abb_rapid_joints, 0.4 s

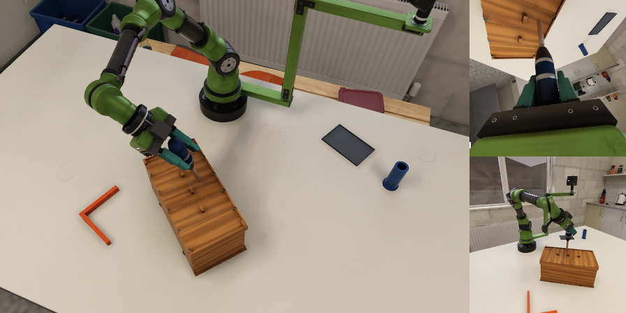R joints 41 34 54 75 -10 101 -107, 442 98 310, -10 73 -67, -98 6 21, 38. Camera 871 370 1014, -54 -20 -82, -36 93 1
MoveAbsJ [41.3,34.0,54.0,74.9,-10.3,101.0,-107.2], vmax, fine, tool0;
g_MoveTo 38.3;

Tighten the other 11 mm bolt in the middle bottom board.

MoveAbsJ [35.5,32.5,49.0,68.5,-13.7,91.2,-98.7], vmax, fine, tool0;
g_MoveTo 28.3;
